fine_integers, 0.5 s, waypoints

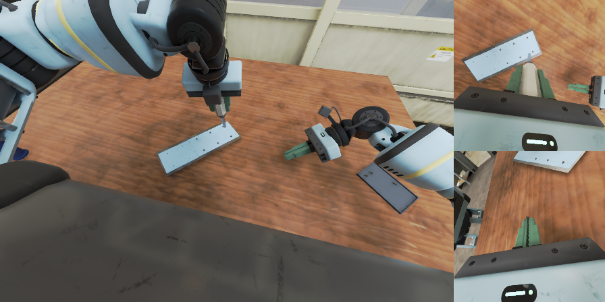R 476 -121 829, -31 77 -56, 94 16 -31, 2. L 494 102 970, 31 -2 -95, 16 -98 7, 30. Base. Camera 198 15 1244, 51 12 -85, 22 -97 0
47638,-12126,82950,-15540,-15629,-4584,164,49430,10194,96967,30486,2596,4755,2955,0,0,0

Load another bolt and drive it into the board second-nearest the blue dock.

47437,-211,82361,-11909,-15755,-7244,3,45644,7211,100179,31169,2647,1236,1446,8,9,1
